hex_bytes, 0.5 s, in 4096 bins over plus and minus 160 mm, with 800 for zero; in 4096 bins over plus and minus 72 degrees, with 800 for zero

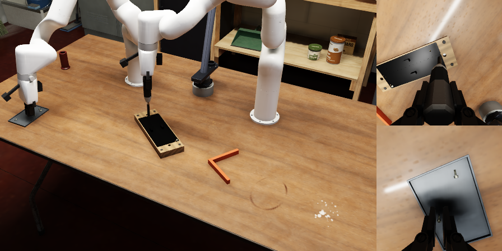R -679 1005 1514, -12 99 -10, -66 0 75, 10. L -163 849 1480, -6 100 0, -8 0 100, 30. Camera 1049, 0 58 81, 100 0 0

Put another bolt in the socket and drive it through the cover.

7F0801873800800800E2D80080E815800800800FFF
